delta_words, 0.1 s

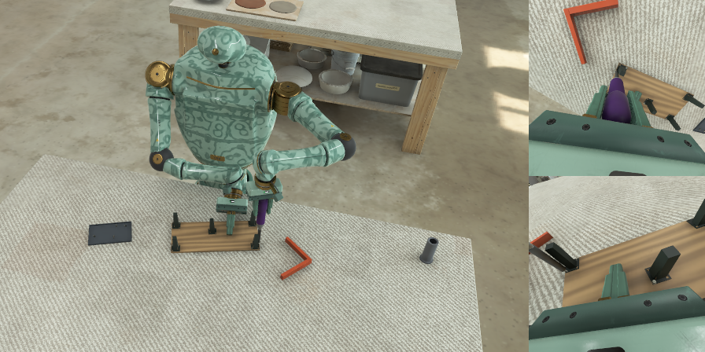R -26 1419 1356, -3 52 -85, -100 0 4, 0. L 80 1270 1318, -1 100 -1, -96 -1 -27, 35. Base. Camera 1441, 5 65 76, 100 -7 0

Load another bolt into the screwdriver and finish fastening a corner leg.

R left 1 down 5 tipaway 1 L left 2 up 1 near 3 tipaway 0 close 10 B500500500
